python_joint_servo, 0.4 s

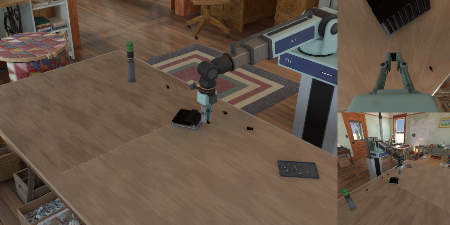R joints 14 79 68 68 0 -79 -104, 617 -141 75, 0 1 -100, -100 0 0, 12. Torso joints 685. Base. Camera 1781 977 1040, -56 -66 -50, -76 65 -1
arm.servo_j([0.248, 1.380, 0.068, 0.068, 0.009, -1.381, -1.818])
arm.gripper.move(0.012)
torso.move(0.685)
base.move(0.000, 0.000, 0.000)

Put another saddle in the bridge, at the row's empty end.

arm.servo_j([0.376, 1.389, 0.099, 0.099, -0.001, -1.387, -2.287])
arm.gripper.move(0.009)
